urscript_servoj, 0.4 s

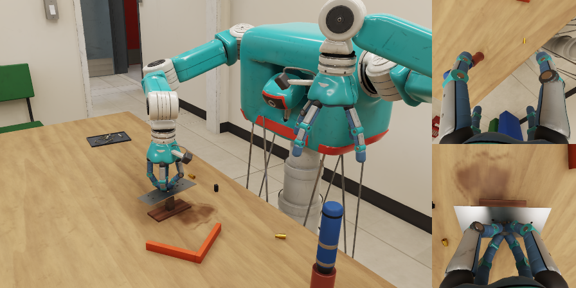R joints 75 20 -67 78 72 -91 103, 480 -27 831, 2 -1 -100, 84 -54 2, 8, tips 0 -12 121, 11 0 122, 0 9 122, -9 0 121. L joints 57 86 -25 125 -70 109 -32, 334 353 1051, 0 0 -100, 0 -100 0, 126, tips 0 73 123, 73 0 123, 0 -73 123, -73 0 123. Torso joints 402. Base. Camera 860 783 1315, -51 -77 -38, -83 55 1
servoj([1.3010, 0.3426, -1.1617, 1.3611, 1.2494, -1.5887, 1.7951]) # right
rq_move(239) # right
set_thumb([0.000, -0.012, 0.121]) # right
set_index([0.011, 0.000, 0.122]) # right
set_middle([0.000, 0.009, 0.122]) # right
set_ring([-0.009, 0.000, 0.121]) # right
servoj([0.9909, 1.4942, -0.4283, 2.1880, -1.2286, 1.8982, -0.5630]) # left
rq_move(0) # left
set_thumb([0.000, 0.073, 0.123]) # left
set_index([0.073, 0.000, 0.123]) # left
set_middle([0.000, -0.073, 0.123]) # left
set_ring([-0.073, 0.000, 0.123]) # left
set_torso([0.402])
set_base([0.000, 0.000, 0.0000])

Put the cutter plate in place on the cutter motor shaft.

servoj([1.2886, 0.3310, -1.1778, 1.3497, 1.2398, -1.5811, 1.7933]) # right
rq_move(255) # right
set_thumb([0.000, 0.006, 0.109]) # right
set_index([-0.021, 0.000, 0.097]) # right
set_middle([0.000, -0.022, 0.097]) # right
set_ring([0.018, 0.000, 0.099]) # right
servoj([0.9931, 1.4926, -0.4292, 2.1838, -1.2290, 1.9006, -0.5648]) # left
set_base([0.000, 0.000, 0.0006])
